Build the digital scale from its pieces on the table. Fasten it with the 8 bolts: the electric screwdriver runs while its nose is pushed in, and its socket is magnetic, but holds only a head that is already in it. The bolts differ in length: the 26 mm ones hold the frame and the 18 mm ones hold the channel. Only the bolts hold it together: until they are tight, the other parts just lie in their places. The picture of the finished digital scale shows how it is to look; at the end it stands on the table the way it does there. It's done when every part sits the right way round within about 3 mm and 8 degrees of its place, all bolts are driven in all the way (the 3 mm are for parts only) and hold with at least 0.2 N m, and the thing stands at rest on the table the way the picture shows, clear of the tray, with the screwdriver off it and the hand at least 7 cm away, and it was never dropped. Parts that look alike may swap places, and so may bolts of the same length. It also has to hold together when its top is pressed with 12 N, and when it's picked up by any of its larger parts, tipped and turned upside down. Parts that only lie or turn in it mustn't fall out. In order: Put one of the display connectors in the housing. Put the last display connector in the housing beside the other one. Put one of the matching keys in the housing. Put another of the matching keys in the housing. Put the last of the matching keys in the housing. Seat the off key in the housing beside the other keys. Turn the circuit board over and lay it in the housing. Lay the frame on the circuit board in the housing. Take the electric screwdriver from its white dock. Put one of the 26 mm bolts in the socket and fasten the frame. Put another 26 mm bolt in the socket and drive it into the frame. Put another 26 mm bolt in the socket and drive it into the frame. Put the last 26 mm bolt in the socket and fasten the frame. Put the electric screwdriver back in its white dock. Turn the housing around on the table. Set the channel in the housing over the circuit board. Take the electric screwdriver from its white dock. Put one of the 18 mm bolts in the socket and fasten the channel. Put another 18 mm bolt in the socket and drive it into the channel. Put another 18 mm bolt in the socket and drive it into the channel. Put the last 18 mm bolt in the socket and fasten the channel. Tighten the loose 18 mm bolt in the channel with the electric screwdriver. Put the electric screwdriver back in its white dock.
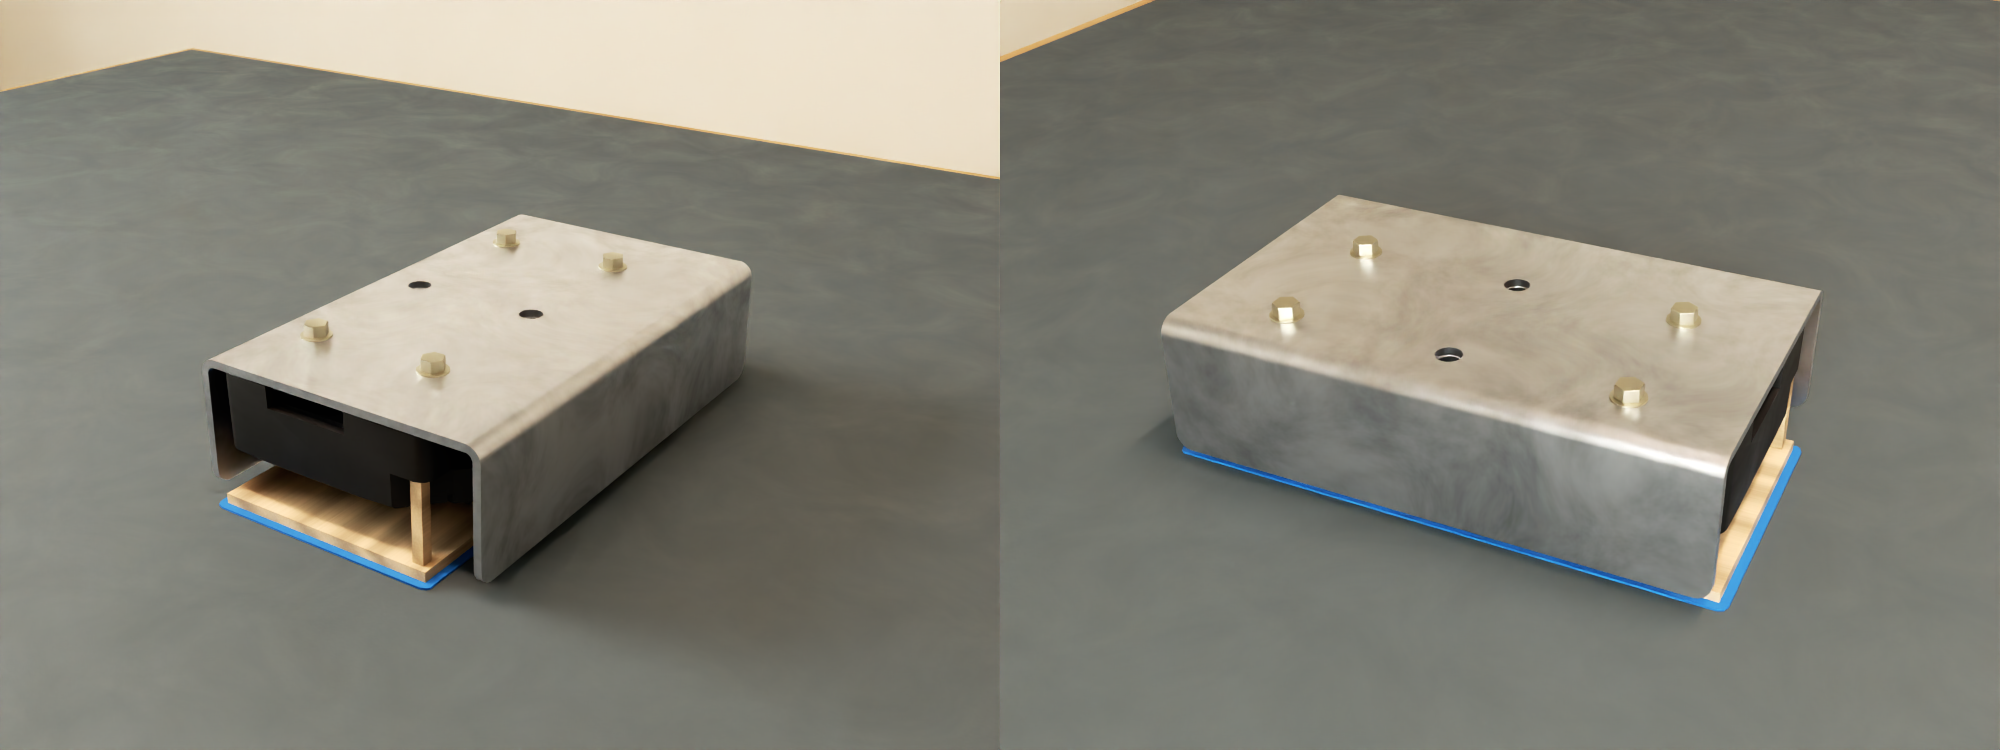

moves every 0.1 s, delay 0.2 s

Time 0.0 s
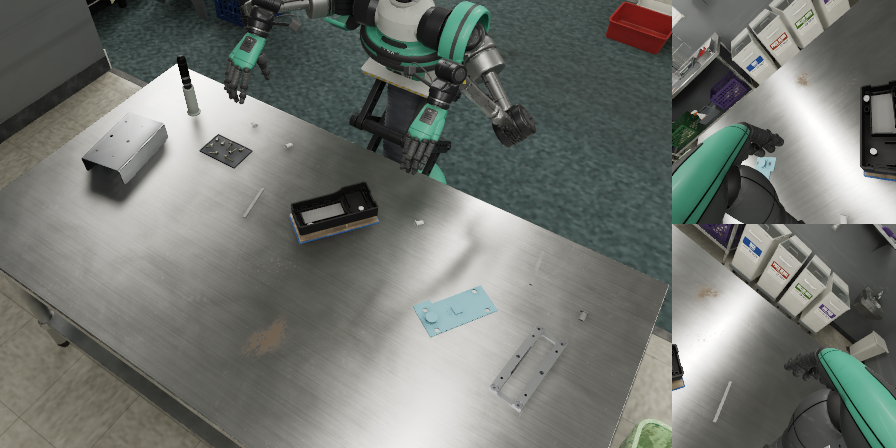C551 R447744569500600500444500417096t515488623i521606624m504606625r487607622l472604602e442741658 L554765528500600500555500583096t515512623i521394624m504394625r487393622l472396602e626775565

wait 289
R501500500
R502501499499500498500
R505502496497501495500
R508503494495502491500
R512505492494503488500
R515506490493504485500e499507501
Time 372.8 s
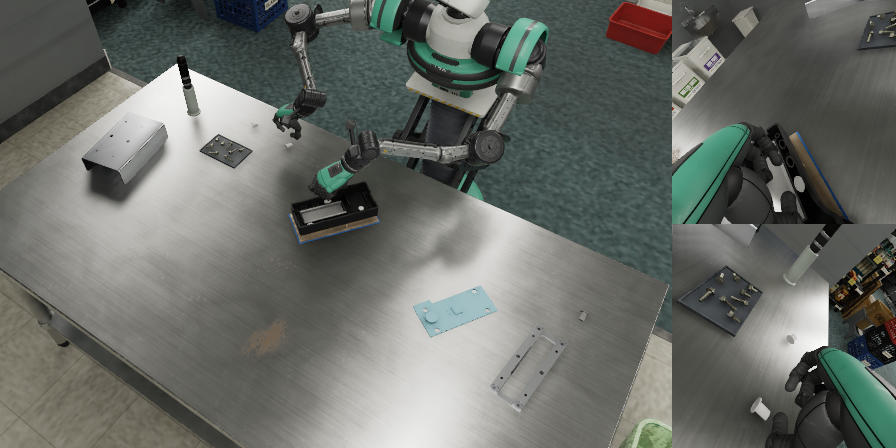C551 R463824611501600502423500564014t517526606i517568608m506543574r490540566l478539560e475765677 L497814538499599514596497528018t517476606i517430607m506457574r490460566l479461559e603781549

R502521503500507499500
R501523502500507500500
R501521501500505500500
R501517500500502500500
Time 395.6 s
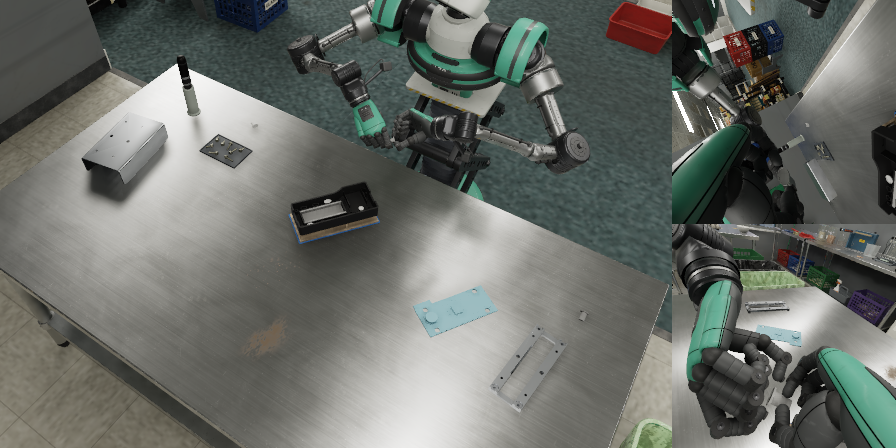C551 R538778550545589502516494402002t518535606i518559607m506544567r490541559l478541554e479770643 L540775550410541487506483402017t517476606i517430608m506457574r490460566l479461559e658780542

Lt500498499i500502499m500500497r500500497
Lt500498500m500500497r500500497l501500497
Li500501500m500500497r500500497l501499498
Lt500499500i500501500r500499498
Lt500499500m500500498l500499499
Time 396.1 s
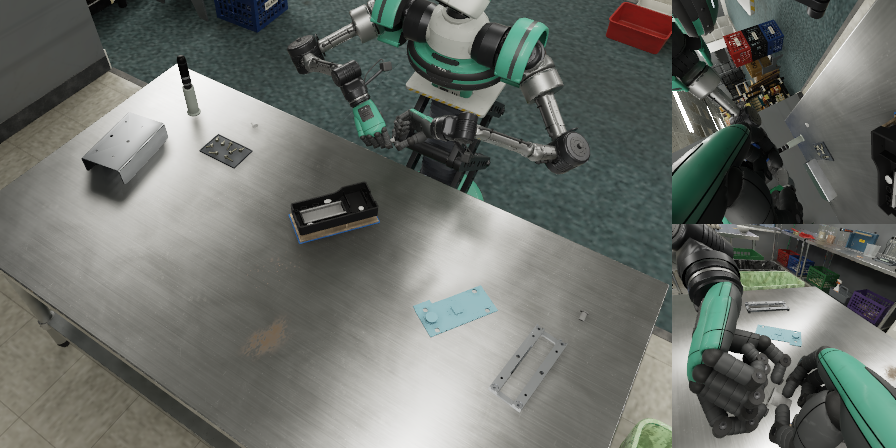C551 R538778550545589502516494402002t518535606i518559607m506544567r490541559l478541554e479770643 L540775550410541487506483402013t517473606i517433607m506456571r490460563l479461556e658780542

Lt500499500i500501500
Lt500499500i500501500
Li500502500
Lt500499500r500500499
hold
Lt500499500
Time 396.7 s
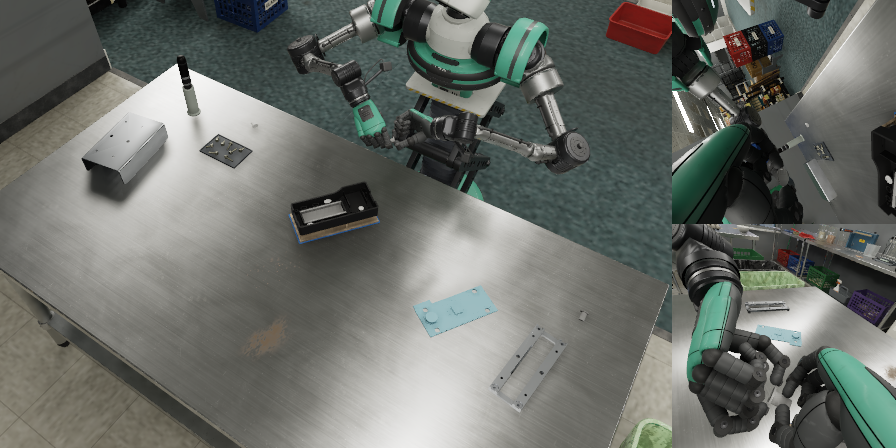C551 R538778550545589502516494401002t518535606i518559607m506544567r490541559l478541554e479770643 L540775550410541487506483402010t517471606i518435607m507456568r490459561l479460555e659780542

Lt501499500i500502500
Lt501499500
Lt500499500
Lt500499500i500502500
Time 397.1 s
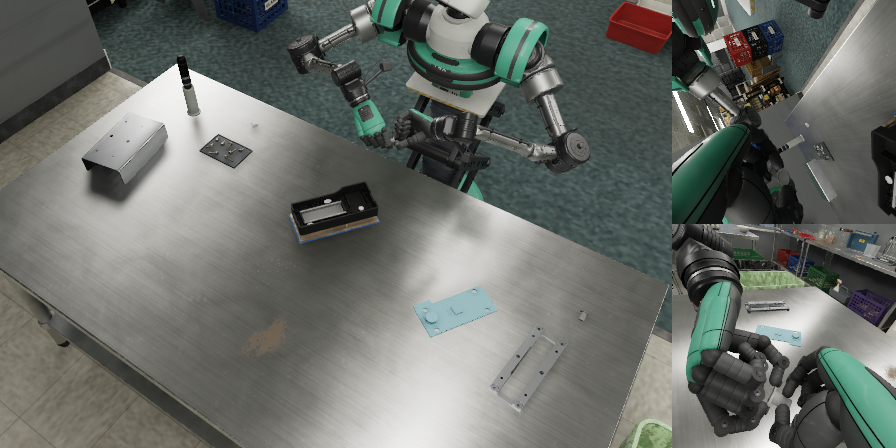C551 R538778550545589502516494401001t518535606i518559607m506544567r490541559l478541554e479770643 L540775550410541487506483402009t518470606i518436607m507456568r490459561l479460555e659780542

hold
Lt500499500
L500499500t500498500
L501499501
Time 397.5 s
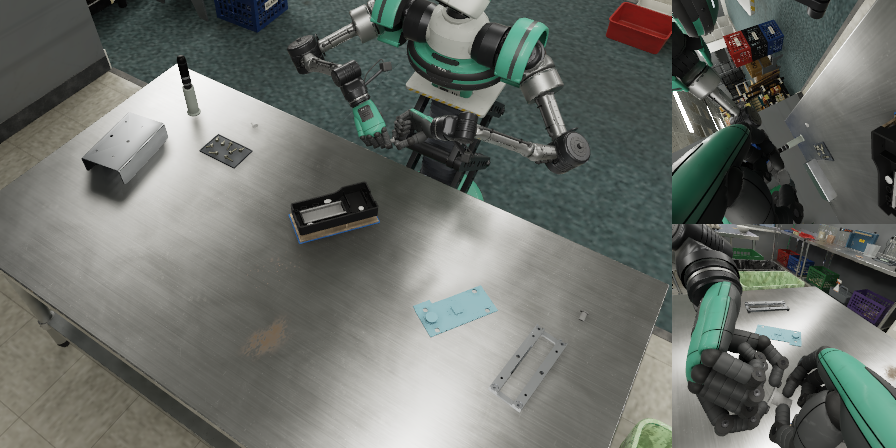C551 R538778550545589502516494401001t518535606i518559607m506544567r490541559l478541554e479770643 L540775550410541487506483402008t517469606i518436607m507456568r490459561l479460555e659780542

hold
Li500502499
hold
L501500500
hold
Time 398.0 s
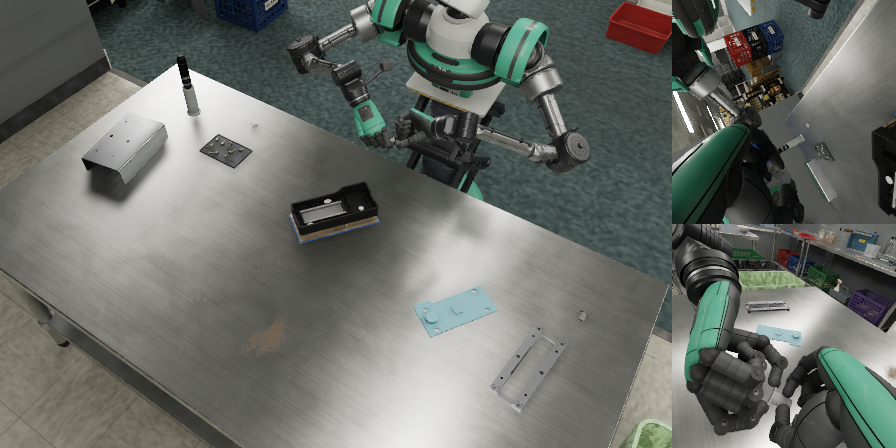C551 R538778550545589502516494402001t518535606i518559607m506544567r490541559l478541554e479770643 L540775551410541487506483402007t517469606i518436607m507456568r490459561l479460555e659779542

Rt500503499 L501499500
Li500502499
hold
hold
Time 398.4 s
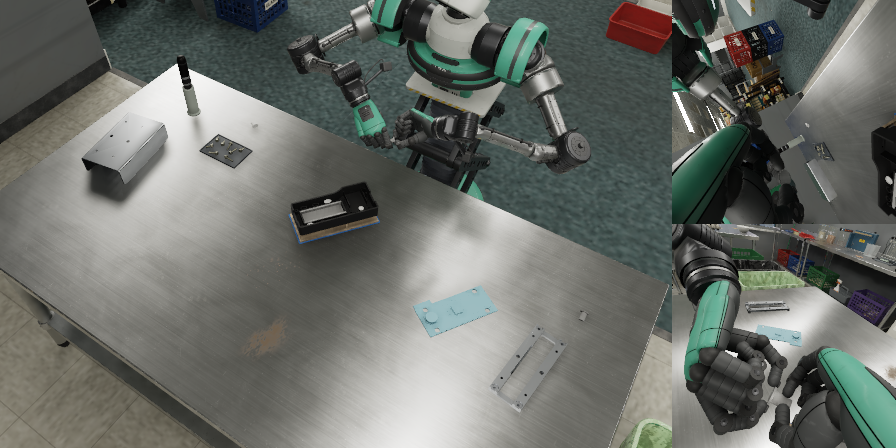C551 R538778550545589502516494402001t518535606i518559607m506544567r490541559l478541554e479770643 L540775550410541487506483402007t517469606i518436607m507456568r490459561l479460555e659779542

Li500502500
hold
Lt500498499
Li500502499
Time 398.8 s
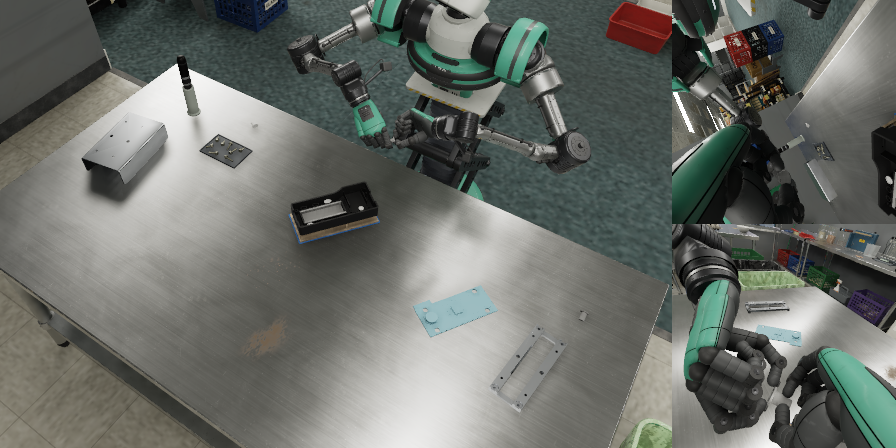C551 R538778550545589502516494402001t518536606i518559607m506544567r490541559l478541554e479770643 L540775550410541487506483402006t517468606i518437607m507456568r490459561l479460555e659779542

hold
hold
hold
hold
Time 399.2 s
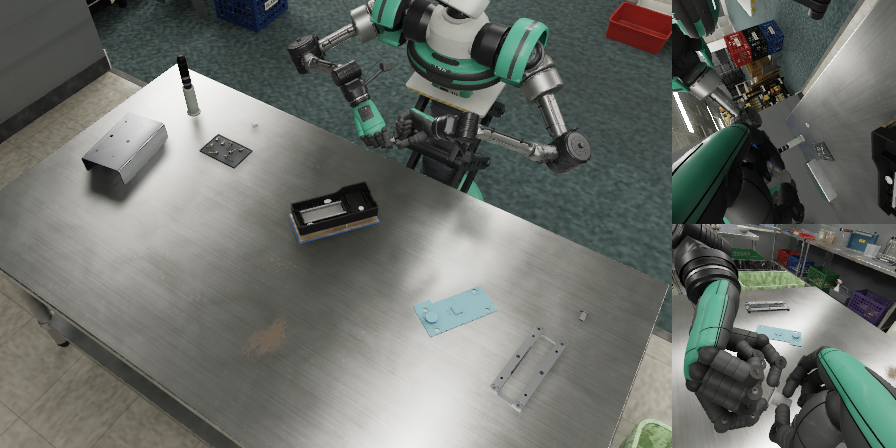C551 R538778550545589502516494402001t518535606i518559607m506544567r490541559l478541554e479770643 L540775550410541487506483402005t517467606i518438607m507456568r490459561l479460555e659779542

hold
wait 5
Li500501500
hold
Lt500499500
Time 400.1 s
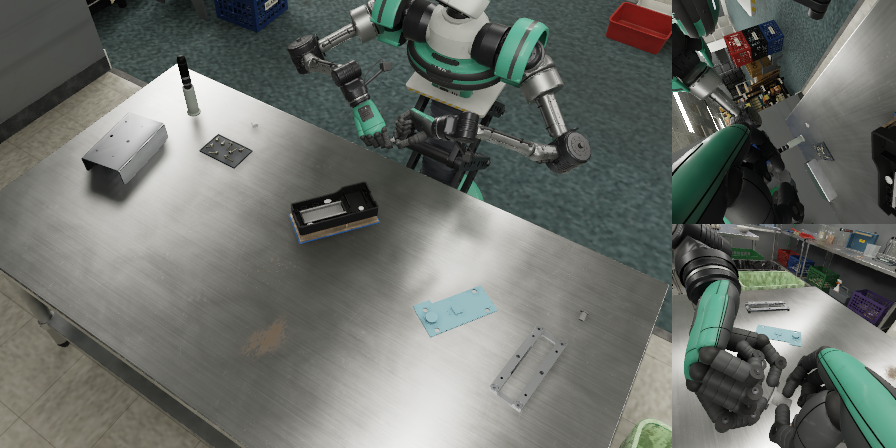C551 R538778550545589502516494402001t518535606i518559607m506544567r490541559l478541554e479770643 L540775550410541487506483402004t517467606i518439607m507456568r490459561l479460555e659779542

Lt500498500i500502500
hold
hold
Lt500498499
hold
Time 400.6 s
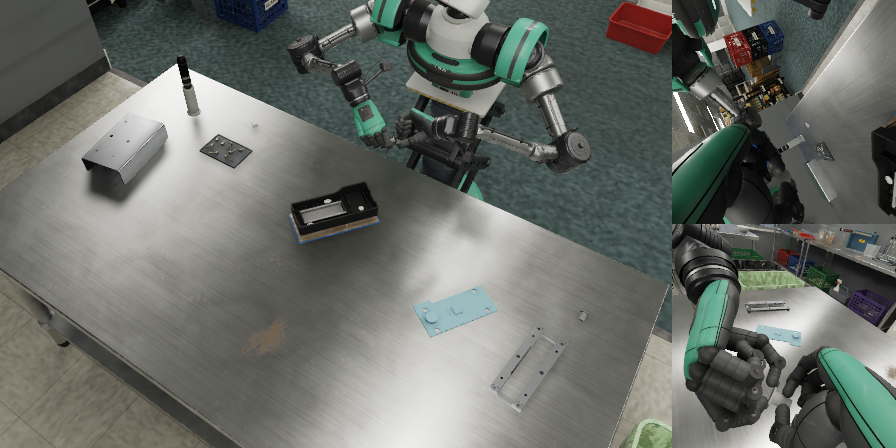C551 R538778550545589502516494402001t518535606i518559607m506544567r490541559l478541554e479770643 L540775550410541487506483402003t517467606i518440608m507456568r490459561l479460555e659779542

hold
Li500502499
hold
hold
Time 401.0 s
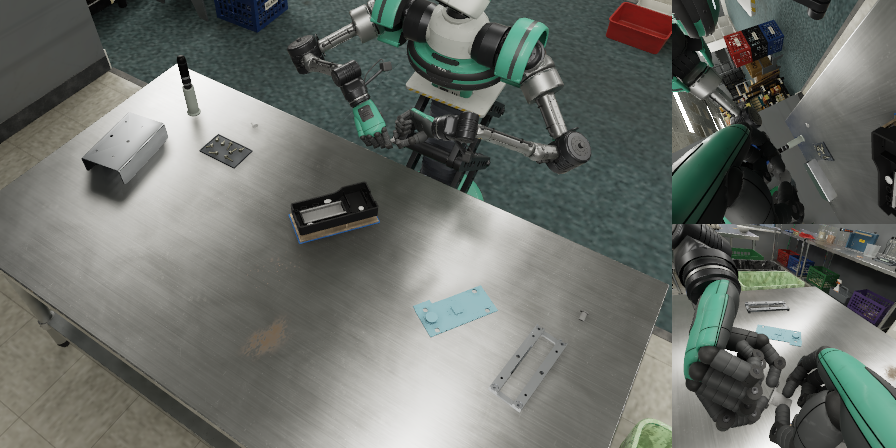C551 R538778550545589502516494402001t518535606i518559607m506544567r490541559l478541554e479770643 L540775550410541487506483402003t517466606i518440608m507456568r490459561l479460555e659779542

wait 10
Rt500501500i500499500
Rt500499500i500501500
hold
Rt500498500i500502500
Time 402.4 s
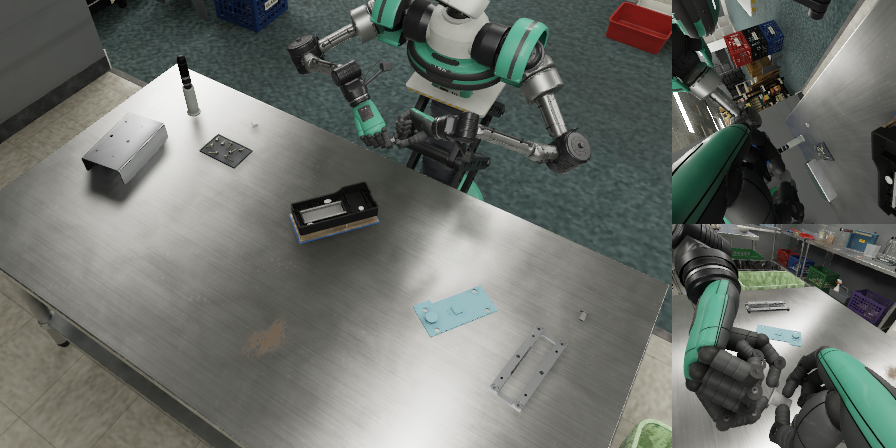C551 R538778550545589502516494402001t518535607i518559607m506544567r490541559l478541554e479770643 L540775550410541487506483402003t517466606i518440607m507456568r490459561l479460555e659779542

Rt500496500i499504500m500500501r500500501l500500501
Rt500492500i499508500m500499504r500499503l500499502
Rt500492500m500499505r500499505l501498503
Rm500500505l501498503
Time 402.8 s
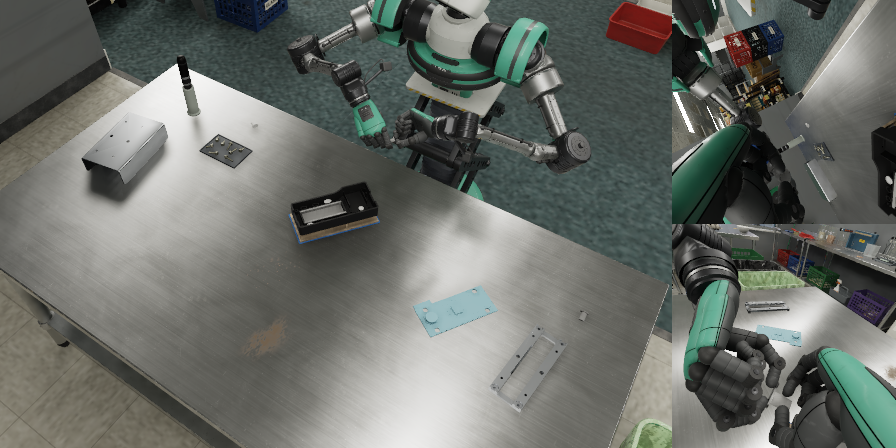C551 R538778550545589502516494402006t518532606i518562607m506544567r490541560l478541554e479770643 L540775550410541487506483402002t517466606i518440607m507456568r490459561l479460555e659779542

hold
Rm500500502r500500502l500500502
R500499500
R499497500m500500501
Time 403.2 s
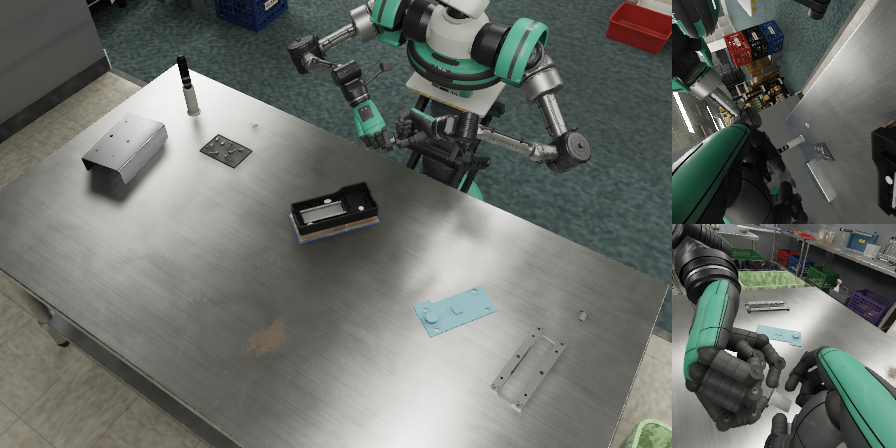C551 R538778550545589502516494402016t518525606i517568607m506544573r490540565l479539558e479770643 L540775550410541487506483402002t517466606i518440607m507456568r490459561l479460555e659779542

R496491501l500500501
R492484501
R486479502501501501500
R480477503503502501500
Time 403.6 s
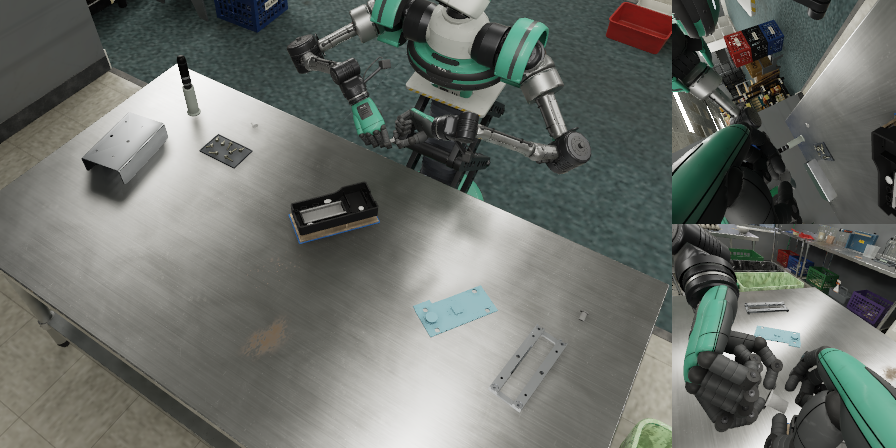C551 R536774550545589502516494402016t518525606i517568607m506544574r490540566l479539560e478769643 L540775550410541487506483402002t517466606i518440607m507456568r490459561l479460555e659779542

R469478507506507501500 L496499499503497499500
R459484512510512502500 L490498498507493498500
R458488514510512503500e492481513 L484497497512488497500
R464491512509510503500 L479497496516484495500
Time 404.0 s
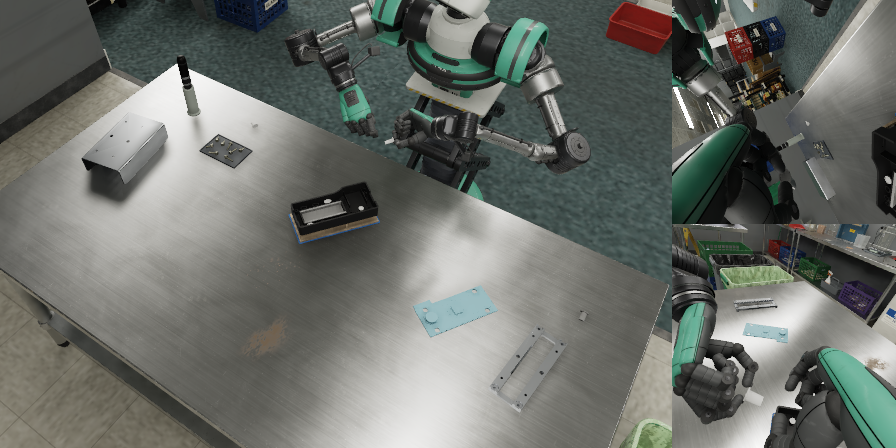C551 R523765553543590505506503400016t518525606i517568607m506544574r490540566l479539560e476762645 L538775550411543485511488401002t517466606i518441607m507456568r490459561l479460555e658780542

R467494511509510502500 L477496495518482495500
R468495510509510502500 L477497494518481495500
R467497510510511501500 L477499494518481495500
R467499510510512501500 L476502495518482495500
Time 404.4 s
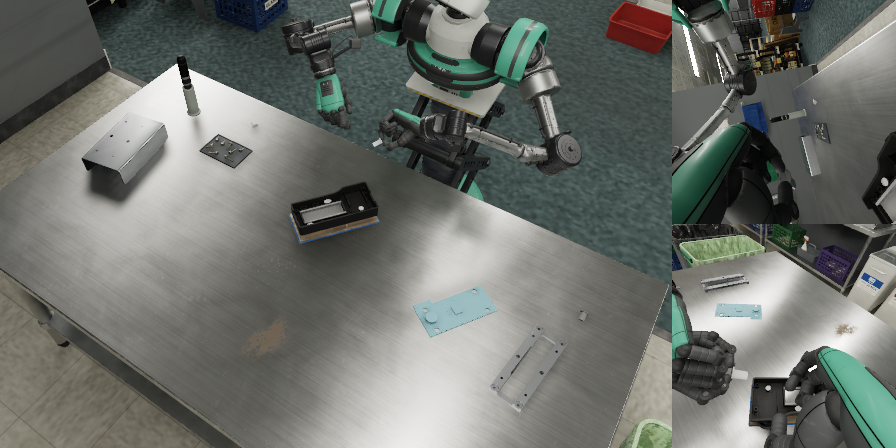C551 R508762558541590511490517402016t518525606i517568607m506544574r490540566l479539560e474757649 L529774547420554475536511407002t517466606i518441607m507456568r490459560l479460555e651780540

R467503509510512500500 L475504495518482495500
R467507508511512500500 L475505494518481495500
R468512507512513499500 L476508494518481495500
R469514507511513498500 L476511494517482495500
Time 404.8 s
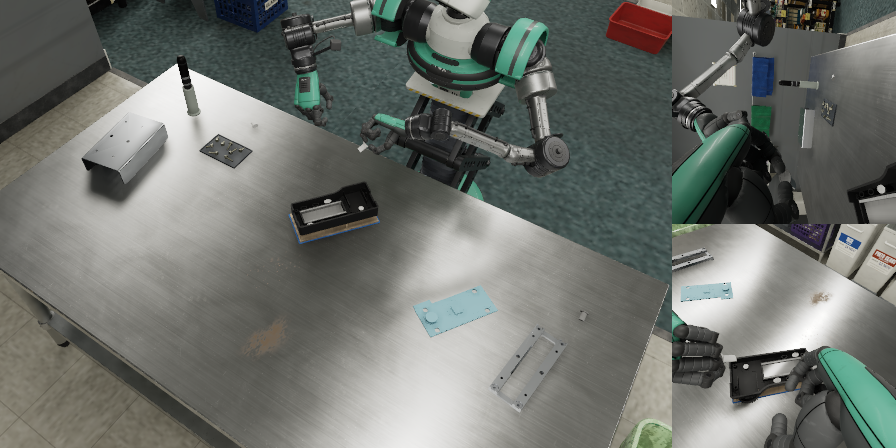C551 R493764562544588517472532409016t518525606i517568607m506544574r490540566l479539560e473754651 L519776544432568472561531427002t517466606i518441607m507456568r490459560l479460555e642780539

R470517507511513498500 L476514494517482495500
R471521507511513498500 L476516494518481495500
R474524505511513497500 L476519493518481495500
R477527503510513496500 L477522492518481495500
